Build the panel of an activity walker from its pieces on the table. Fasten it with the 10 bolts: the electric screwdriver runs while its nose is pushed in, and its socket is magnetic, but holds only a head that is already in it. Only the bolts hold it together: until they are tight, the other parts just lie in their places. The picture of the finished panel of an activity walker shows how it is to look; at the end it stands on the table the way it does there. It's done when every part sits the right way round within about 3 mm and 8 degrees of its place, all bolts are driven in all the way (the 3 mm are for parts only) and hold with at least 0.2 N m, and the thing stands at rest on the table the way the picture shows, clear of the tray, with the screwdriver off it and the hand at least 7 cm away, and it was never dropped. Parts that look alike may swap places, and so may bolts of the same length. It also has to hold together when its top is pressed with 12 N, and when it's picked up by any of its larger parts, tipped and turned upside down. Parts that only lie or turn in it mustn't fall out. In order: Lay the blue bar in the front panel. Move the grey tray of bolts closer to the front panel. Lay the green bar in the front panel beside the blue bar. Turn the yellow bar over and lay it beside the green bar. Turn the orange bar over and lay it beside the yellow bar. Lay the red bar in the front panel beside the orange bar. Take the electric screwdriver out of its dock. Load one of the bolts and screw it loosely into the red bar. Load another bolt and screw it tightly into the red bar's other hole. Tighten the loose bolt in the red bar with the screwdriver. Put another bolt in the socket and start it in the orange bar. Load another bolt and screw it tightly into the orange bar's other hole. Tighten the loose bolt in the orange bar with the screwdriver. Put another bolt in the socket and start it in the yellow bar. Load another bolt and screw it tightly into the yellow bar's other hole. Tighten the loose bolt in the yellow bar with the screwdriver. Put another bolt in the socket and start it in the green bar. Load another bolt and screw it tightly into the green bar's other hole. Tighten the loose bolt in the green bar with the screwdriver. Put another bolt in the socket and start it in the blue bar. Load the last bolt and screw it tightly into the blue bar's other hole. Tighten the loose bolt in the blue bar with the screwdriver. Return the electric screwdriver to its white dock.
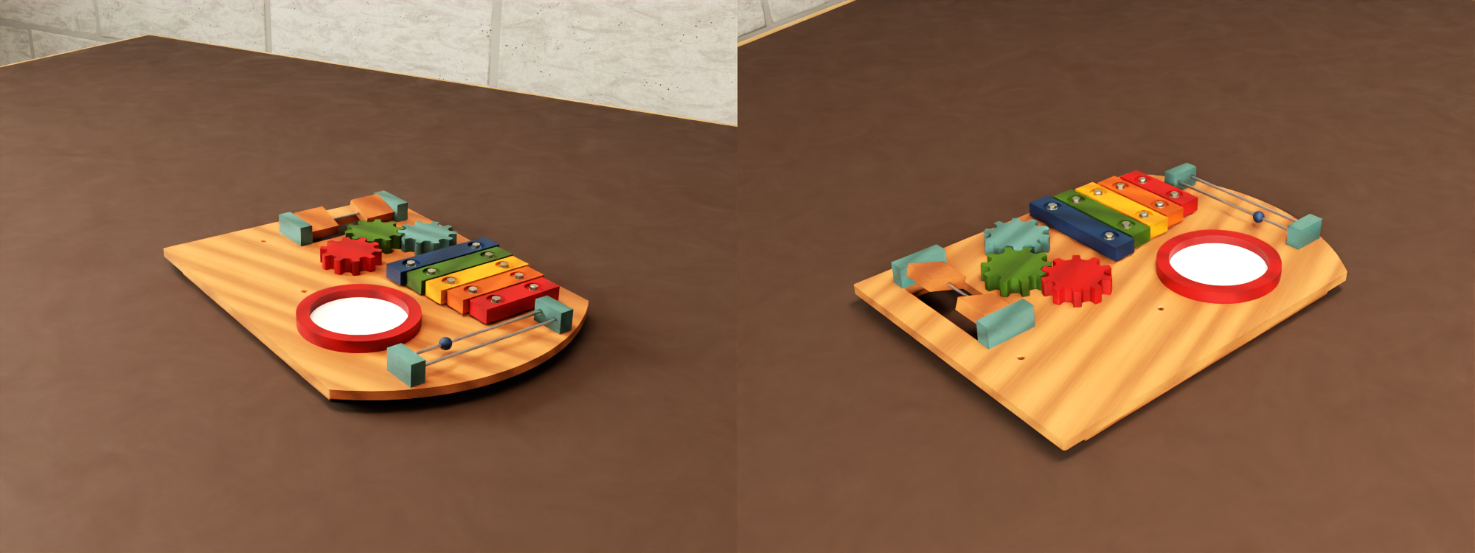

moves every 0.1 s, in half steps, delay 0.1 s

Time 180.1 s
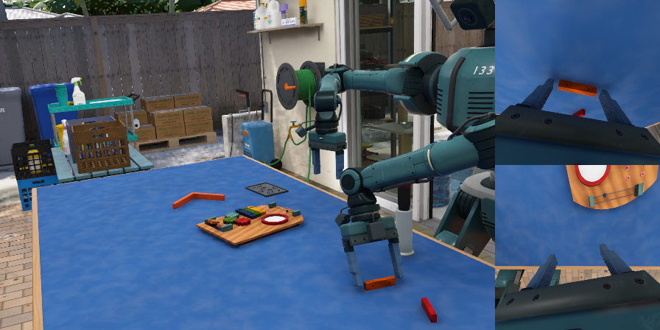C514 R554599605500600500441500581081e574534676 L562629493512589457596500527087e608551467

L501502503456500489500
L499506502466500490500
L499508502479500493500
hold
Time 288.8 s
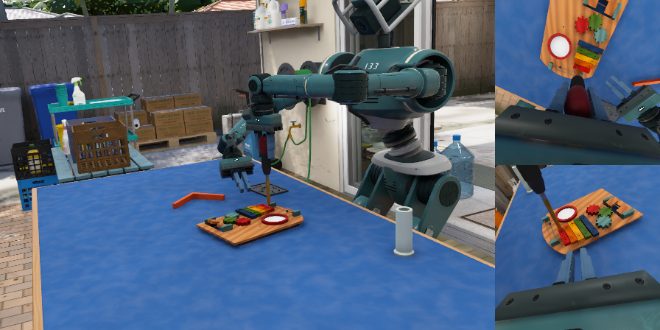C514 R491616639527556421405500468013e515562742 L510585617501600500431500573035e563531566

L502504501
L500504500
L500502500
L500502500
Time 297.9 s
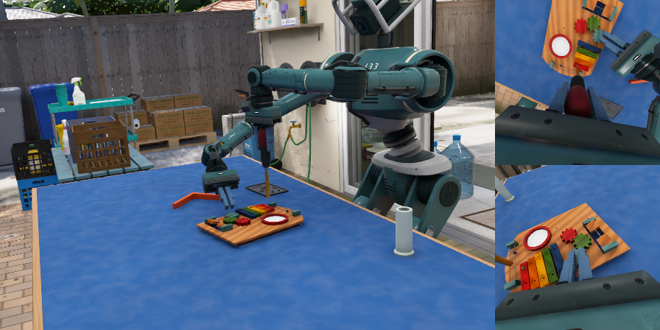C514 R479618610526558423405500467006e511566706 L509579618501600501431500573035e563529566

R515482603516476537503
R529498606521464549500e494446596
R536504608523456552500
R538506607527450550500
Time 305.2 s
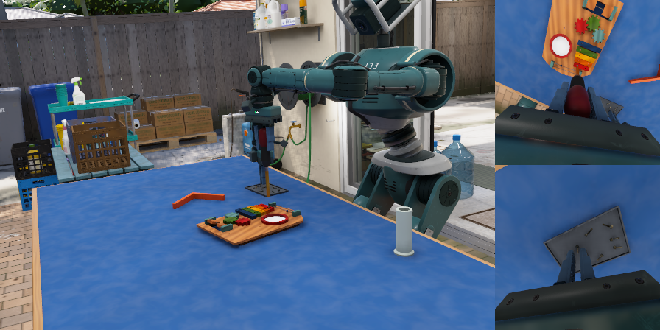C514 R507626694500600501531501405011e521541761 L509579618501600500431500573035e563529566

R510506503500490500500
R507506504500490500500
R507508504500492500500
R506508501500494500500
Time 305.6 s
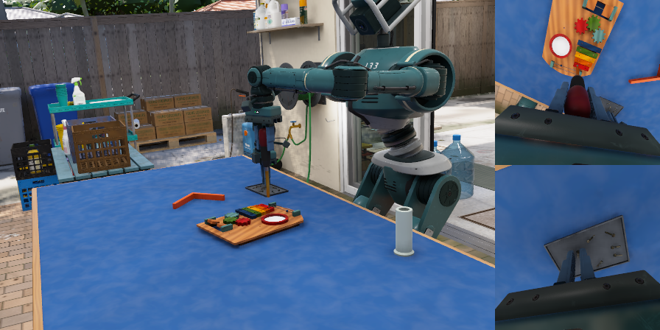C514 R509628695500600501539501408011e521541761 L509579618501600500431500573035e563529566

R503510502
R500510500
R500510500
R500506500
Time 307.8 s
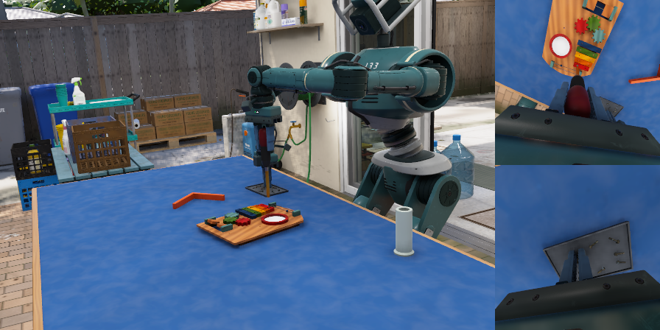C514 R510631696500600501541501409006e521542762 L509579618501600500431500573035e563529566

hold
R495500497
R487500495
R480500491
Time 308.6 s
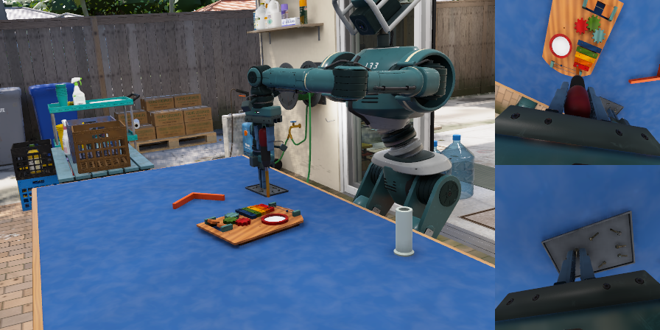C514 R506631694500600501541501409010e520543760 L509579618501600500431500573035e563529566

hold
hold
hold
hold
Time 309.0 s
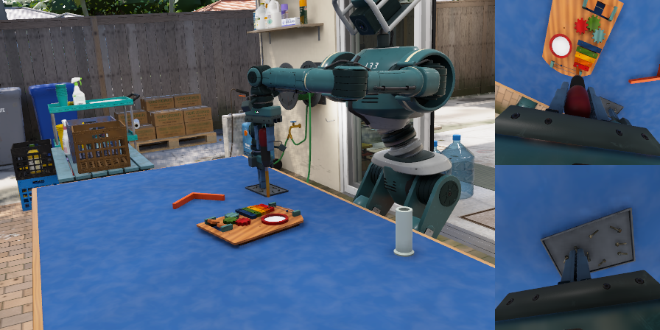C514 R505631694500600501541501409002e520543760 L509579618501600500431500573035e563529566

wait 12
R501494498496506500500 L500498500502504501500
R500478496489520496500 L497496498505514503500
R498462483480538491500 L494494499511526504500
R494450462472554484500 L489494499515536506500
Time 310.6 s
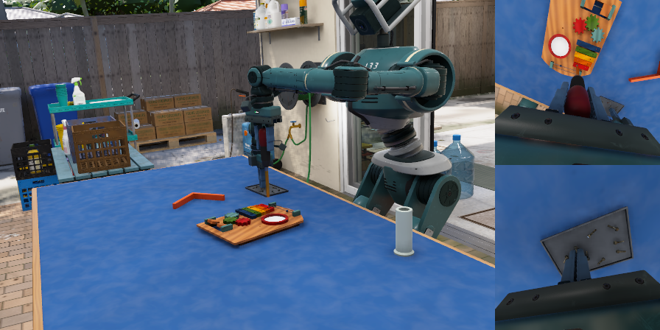C514 R506629694501600497535497407002e521542762 L509579617500600502435499576035e564529566

R489450443466564479500 L488494498516542509500
R483458428467568472500 L487492495516546512500
R477470423468568468500 L487490495517546514500
R471482417468566463500e480508475 L487490495517546514500
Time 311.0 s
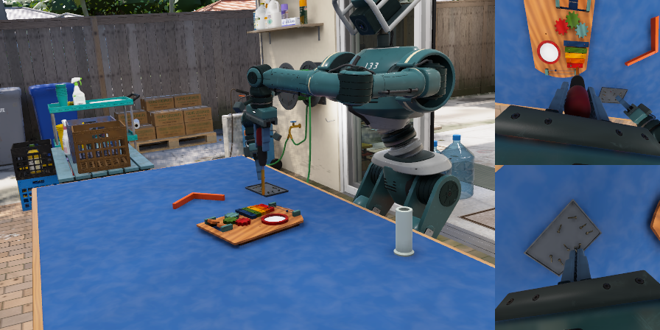C514 R503619683509596474491475404002e523541764 L507578617496599514459486590035e566532562

R469490418470562460500 L486490497516546516500
R469494416473560455500 L486490497515546518500
R470494414473558450500 L488490498516546521500
R469496416475554447500 L487492499515544522500
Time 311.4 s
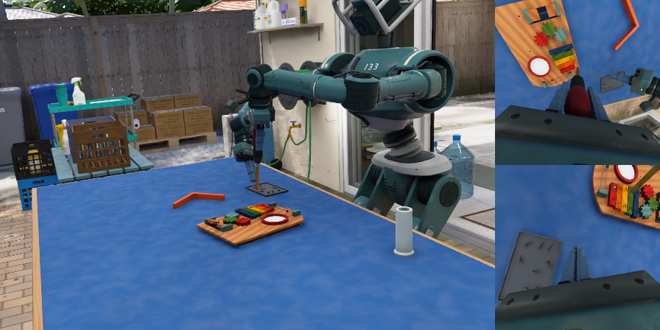C514 R497617666518584448441467426002e519544758 L504576616492596527493472596035e569536559

R469496416476550445500 L485494503513540521500
R470496414478546442500 L487500511511534518500
R477498418481538448500 L488506516506524513500
R493502432488522468500 L491510520503512506500
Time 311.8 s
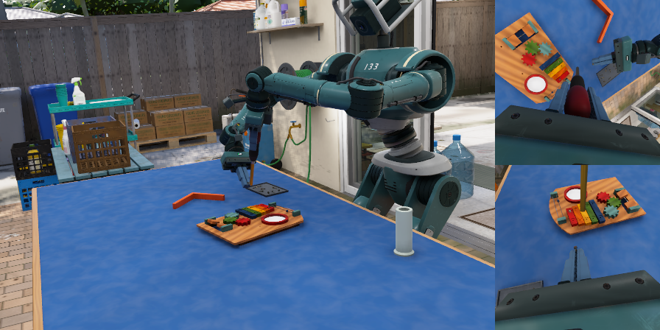C514 R491616648525564428410489458002e514553747 L500575616488591539525465590035e570540557

R506504453495510488500 L495508518
R507502476 L499504511
R503502495500500500500
hold
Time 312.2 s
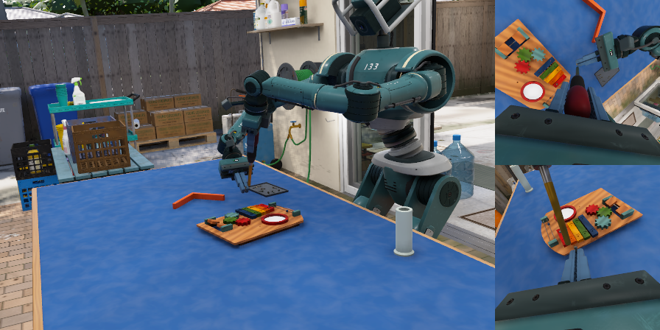C514 R491616638526557422405500469002e513558740 L499577620487590541531464588035e569541559

hold
hold
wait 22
L498500499
L488502498
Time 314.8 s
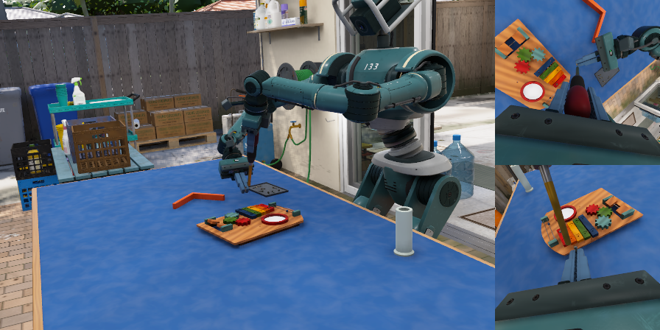C514 R491616638526556422405500468002e513558741 L499577620487590541531464588035e569541559

L480506498
L486506501
R500498500 L495506502
L498502503501500503500
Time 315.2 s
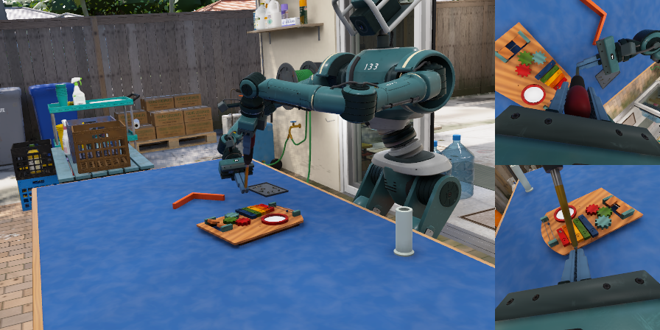C514 R491616638526556422405500468002e513558741 L496579620488590541531464588035e567541560

L499498506
L499498506
L501500503
L502502497
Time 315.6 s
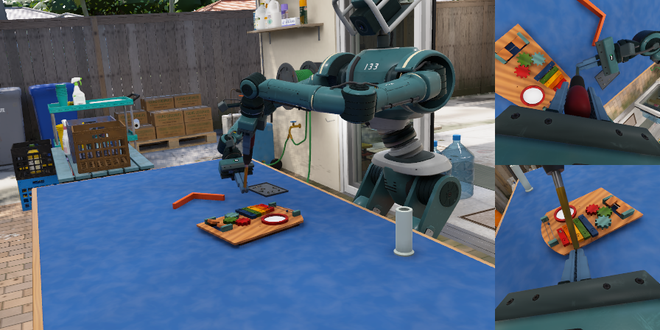C514 R491616638526557422405500468002e513558741 L496579620487590541532465588035e567542561

L503502495
L504502498
L503500502501498498500
L502498505501490494500
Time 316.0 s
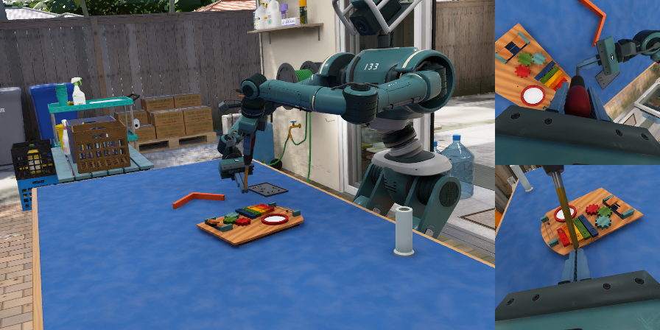C514 R491616638526557422405500468002e513558740 L496579620486590541531464588035e568542560

L499498506504478489500
L498500503507454479500
L498502499512430467500
L499504497513418461500
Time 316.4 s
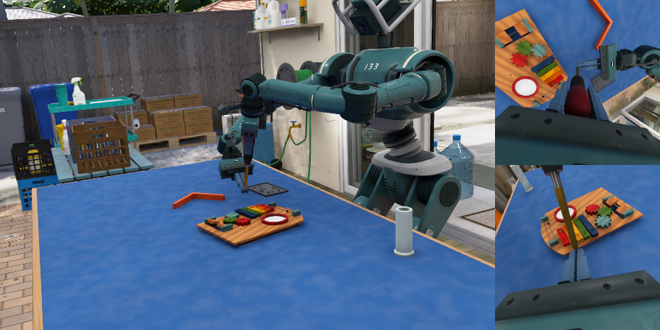C514 R491616638526557422405500468002e513558741 L496579620487590541505459591035e567541560

L499502497514412460500
L501502498512412459500
L501502498513412457500
L501502498515410458500
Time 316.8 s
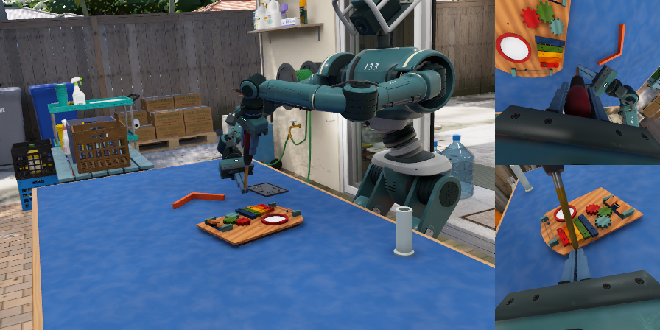C514 R491616638526557422405500468002e513558740 L497579620487590542441459569035e568541560

L500502500513418461500
L502500501507450476500
L501500503502482492500
hold
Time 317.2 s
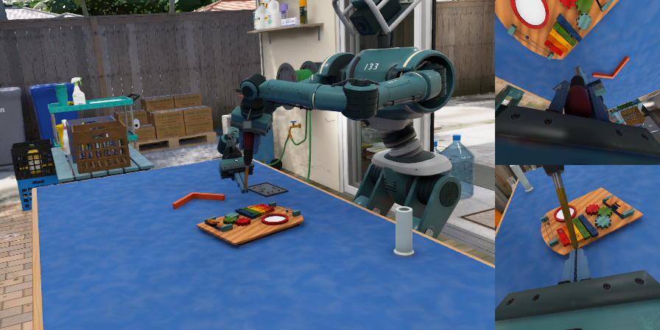C514 R491616638526557422405500468002e513558740 L497579620487590543409472531035e568540559

hold
hold
L499502502500500500500
hold
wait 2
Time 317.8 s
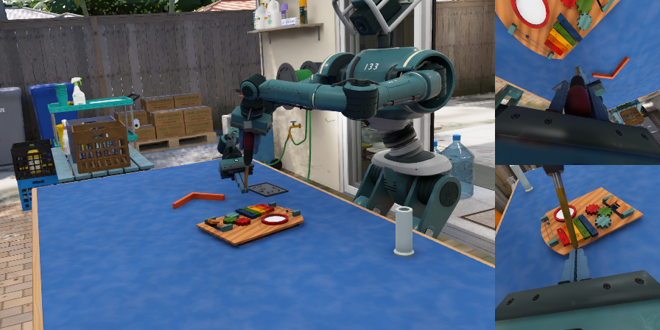C514 R491616638526557422405500468002e513558741 L497579620487590543409472531035e568540560

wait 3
L500500500
L499500497
hold
L498498503
L499498506
hold
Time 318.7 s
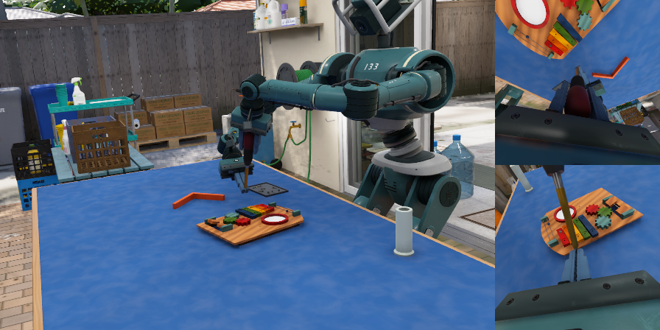C514 R491616638526557422405500468002e513558740 L497579620487589543409472531035e568540559

L502500501
L502502497
L503504495
L503502499
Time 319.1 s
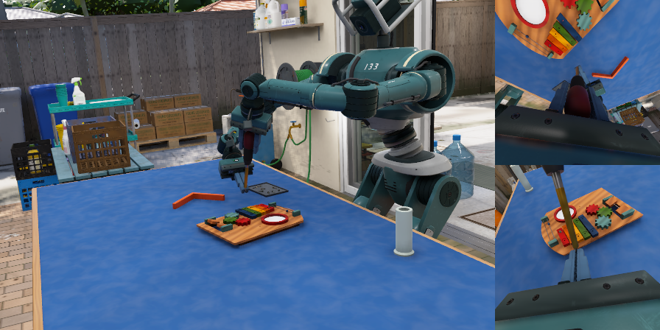C514 R491616638526557422405500468002e513558741 L497579620487589543409472531035e568539559

L502500504499502502500
L501498507498510503500
L499498506497524510500
L496500502494544519500
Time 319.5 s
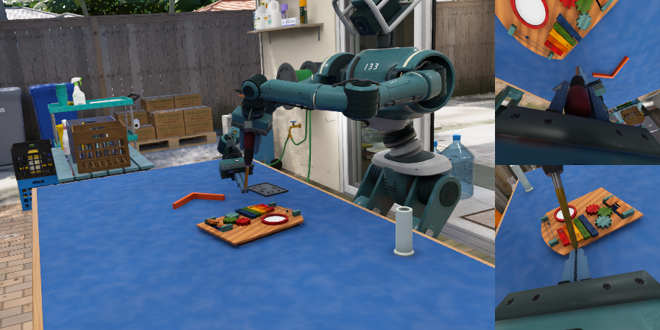C514 R491616638526557422405500468002e513558741 L497579620487590543410471534035e568540559

L497500501491560527500
L497500501491568532500
L499498502489572535500
L499498502491574536500
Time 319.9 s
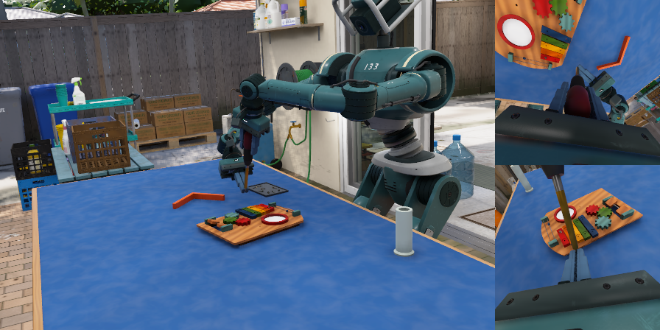C514 R491616638526557422405500468002e513558741 L497579620488590542436461566035e567540560

L500498500489574535500
L500498500490572534500
L502498501492562530500
L502498501496534519500
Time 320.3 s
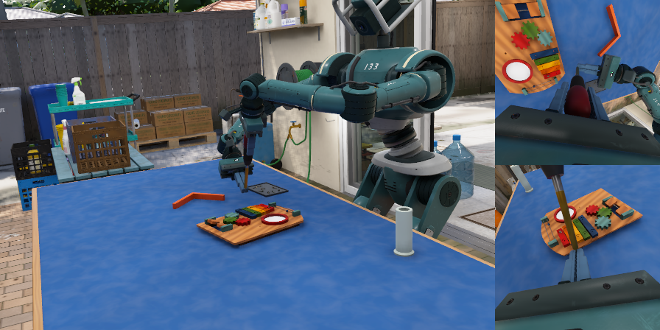C514 R491616638526556422405500468001e513558741 L496579620488590541489457590035e567541561

hold
hold
hold
hold
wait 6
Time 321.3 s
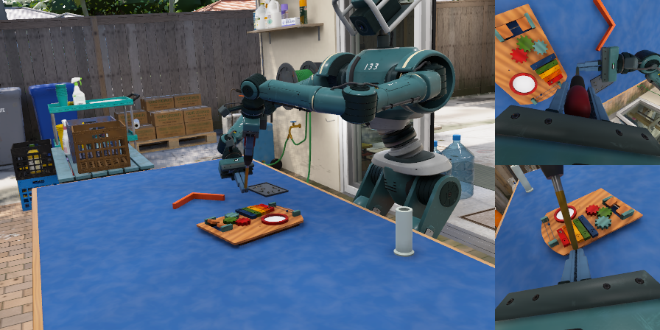C514 R491616638526556422405500468002e513558741 L496579620487590541506459591035e567542560

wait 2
L499498502503498499500
L499502502503488495500
R500502500500500500514 L499502502504482493500
R501500498500500500510 L500502500503488495500
L500500500
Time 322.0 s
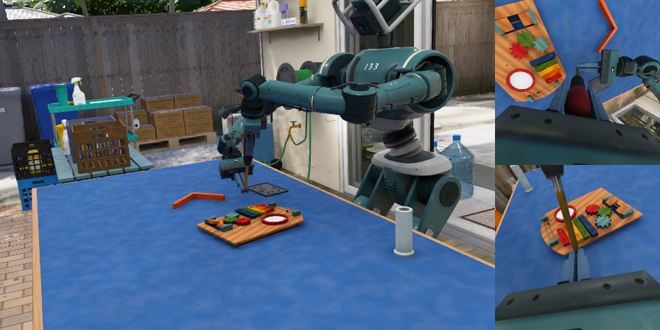C514 R491616638527556422405501468008e513558741 L496580621487590542497458591035e567542560

hold
L501492498500498500500
L503478490498498499500
L509472489494490494500
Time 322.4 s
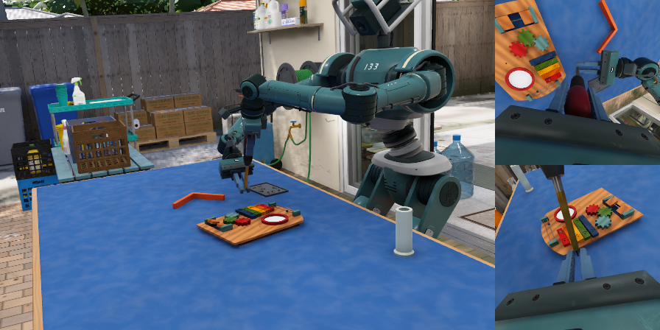C514 R491616638527557422405501468012e513558740 L496579620487590542495458590035e567542560

L514478496485472482500
L520492509474454474500
L520502518467444472500
L521510519467442477500
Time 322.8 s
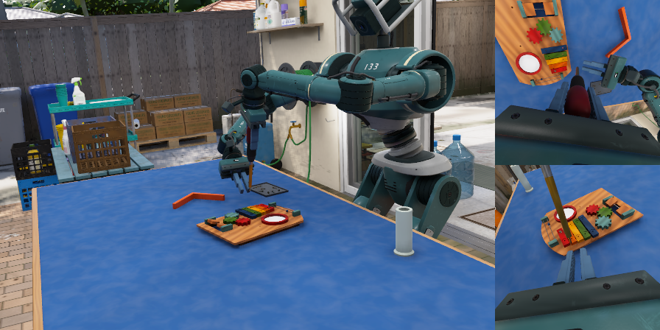C514 R491616638526557422405501468012e513558740 L500576620492596526469473591035e565536563

L522514517468440480500
L522520515470448483500
L513526510480468491500
L506528506490486497500
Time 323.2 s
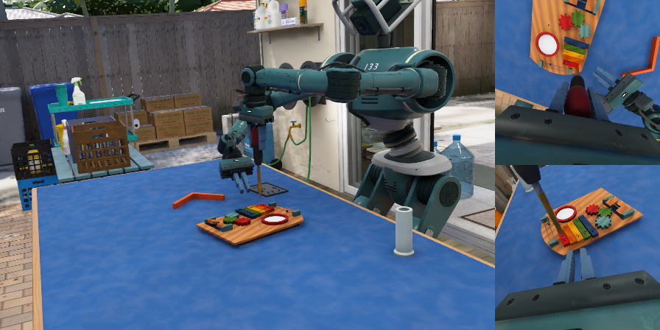C514 R491616638526557422405501468012e513558740 L504579624500600502434498575035e560530572

L503516502
L502504501
L500498500
hold
hold
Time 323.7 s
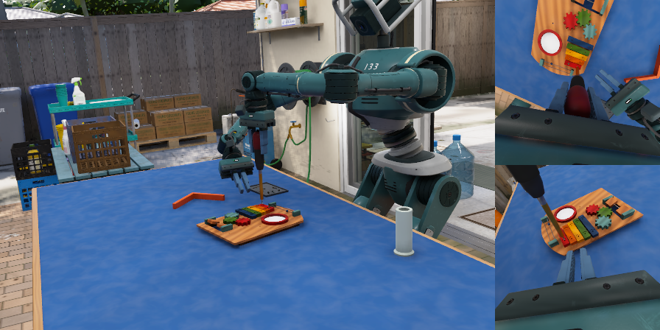C514 R491616638526557422405501468012e513558740 L504582624500600500432500573035e559531573

hold
hold
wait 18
L503500499
L504502498
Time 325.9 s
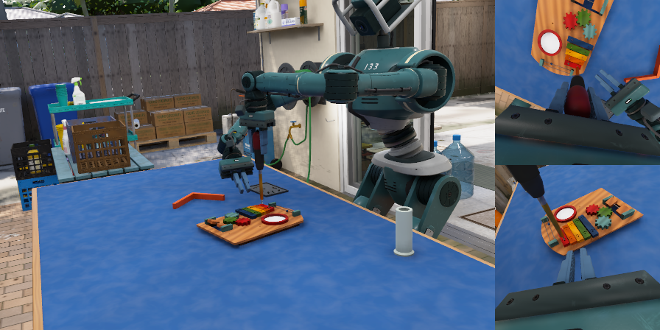C514 R491616638526557422405501468012e513558740 L504582624500600500432500573035e559531573

L502504497
L501504498
L500502500
L500502500
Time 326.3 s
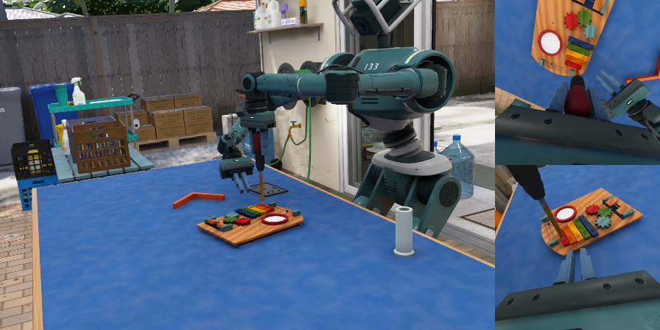C514 R491616638526557422405501468012e513558740 L505583624500600500432500573035e559531573

L500502500
L500504500
hold
L500502500
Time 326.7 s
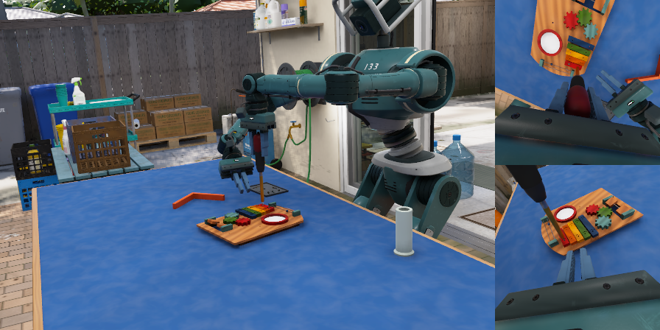C514 R491616638526557422405501468012e513558740 L505584624500600500432500573035e559532573

L500502500
L502504501
hold
L500502500
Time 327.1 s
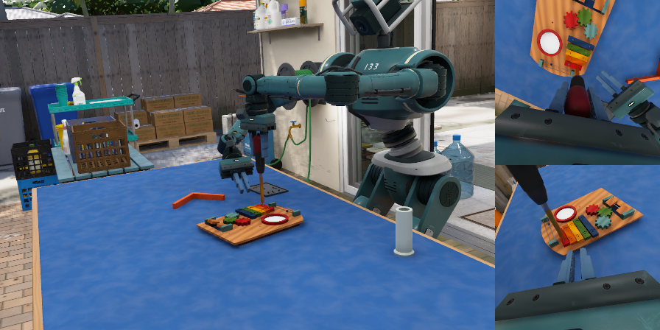C514 R491616638526557422405501468012e513558740 L505585624500600500432500573035e559532573

L500504500
L500504500
L500502500
L500502500
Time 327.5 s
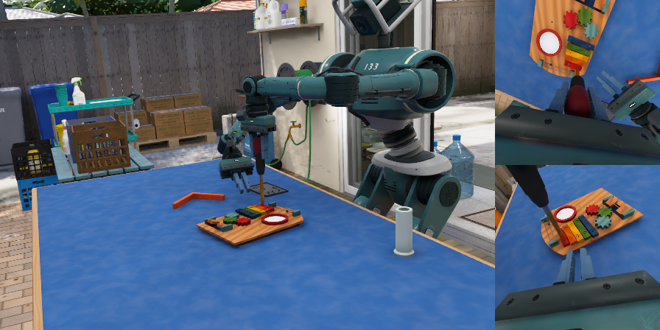C514 R491616638526557422405501468012e513558740 L505586624500600500432500573035e559533573

hold
hold
hold
hold
hold
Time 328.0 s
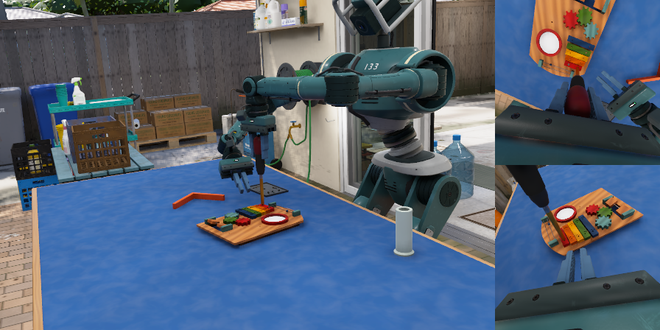C514 R491616638526557422405500468012e513558740 L505586624500600500432500573035e559533573

hold
hold
hold
hold
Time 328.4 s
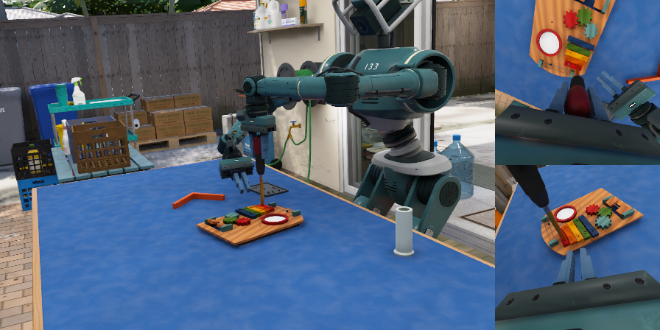C514 R491616638526557422405500468012e513558740 L505586624500600500432500573035e559533573

hold
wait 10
R495500488 L500506500
R490500473500500500503 L500510500
R485498457 L500510500
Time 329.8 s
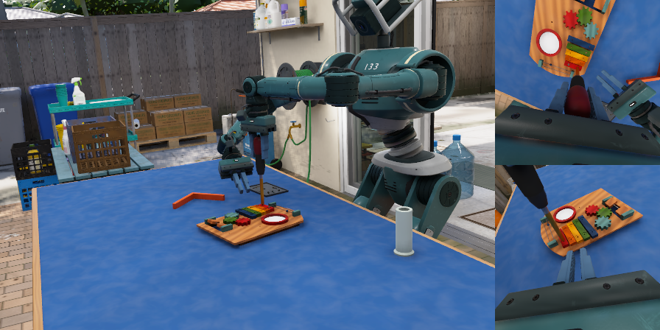C514 R490616636526557422405500468013e512558740 L505586624500600500432500573035e559533573

R480496445500500500494 L500510500
R476496438
R475498435
R476498433502502501500 L500508500
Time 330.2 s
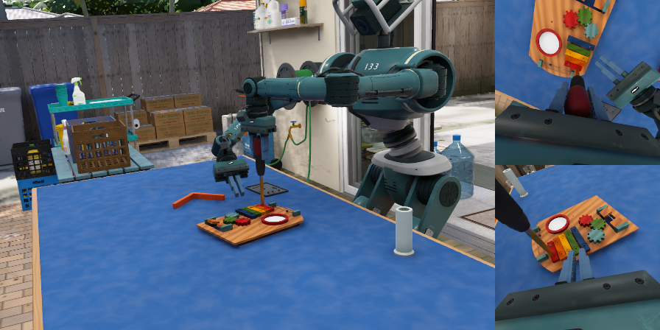C514 R486616625527556422405501468008e510559729 L505587624500600500432500573035e559533573

R478498433
R480502438 L500510500
R481512448
R487524463
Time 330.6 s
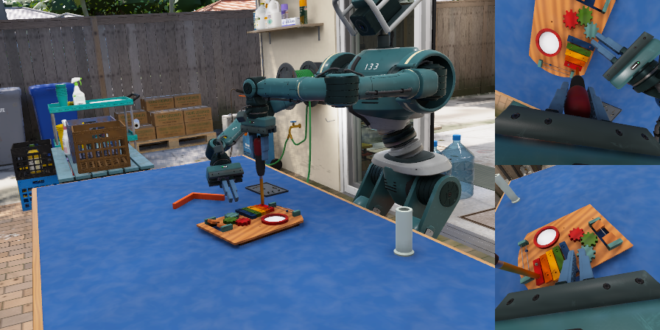C514 R482616612526557422405500468008e509561714 L505587624500600500432500573035e559533573

R491532476
R494530487 L500510500
R495524493
R498516495
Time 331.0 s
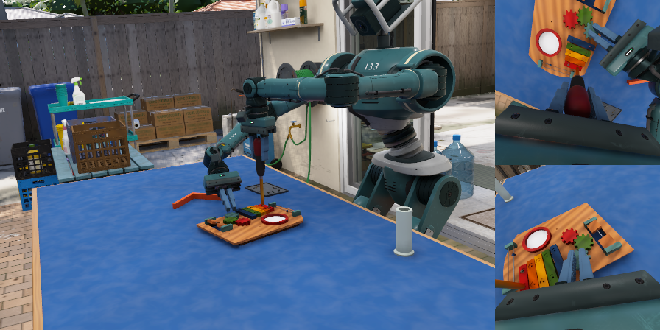C514 R480621607526557422405500469008e511564705 L505587624500600500432500573035e559533573

R499512497
R500510500
R499510502
R499514502
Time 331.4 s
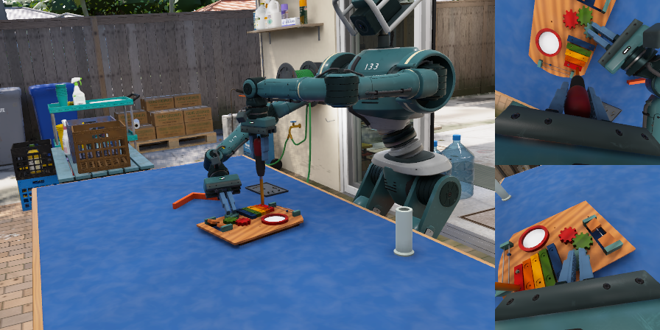C514 R480623606526557422405500469008e511566703 L505587624500600500432500573035e559533573

R498518503
L501510498
R501520503
L498510499
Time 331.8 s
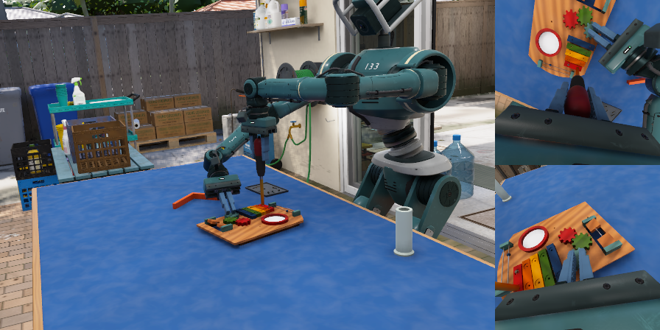C514 R480623606526556421405500469008e512566702 L505588624499600500432500573035e559533573

hold
L498510499
hold
hold
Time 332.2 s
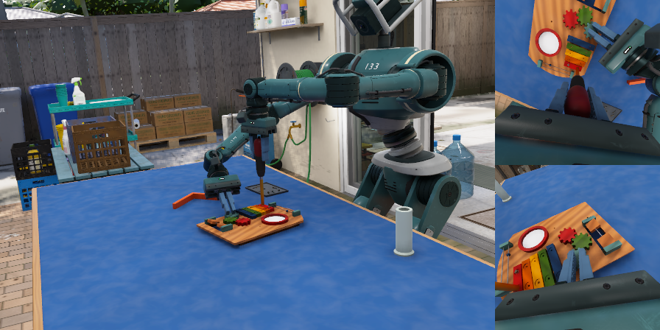C514 R480623606526556421405500469008e512566702 L505588624500600500432500573035e559534573

hold
hold
hold
L498510499
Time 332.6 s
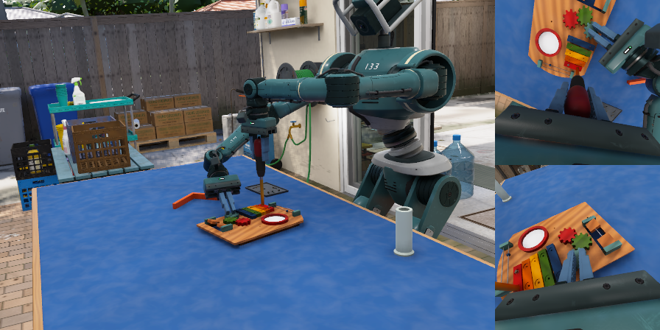C514 R480623606526556421405500469008e512566702 L505588624500600500432500573035e559534573

hold
hold
hold
hold
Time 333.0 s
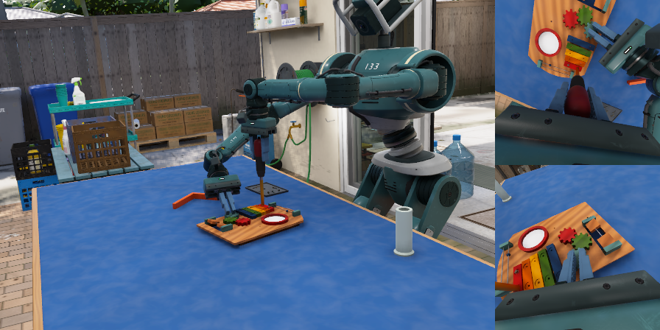C514 R480623606526556421405500469008e512566702 L505588624500600500432500573035e559534573

hold
L498510499
L500510500
hold
